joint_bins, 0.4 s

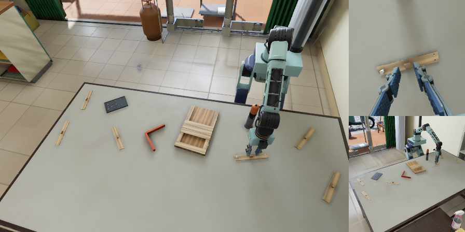R joints 15 57 14 67 -13 58 -16, 656 -79 58, 0 0 -100, -28 96 0, 34. Torso joints 310. Base. Camera 1197 -277 1025, -57 -21 -80, -25 97 -8

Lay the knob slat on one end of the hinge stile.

126 137 126 127 127 120 129 63 128 128 128 128
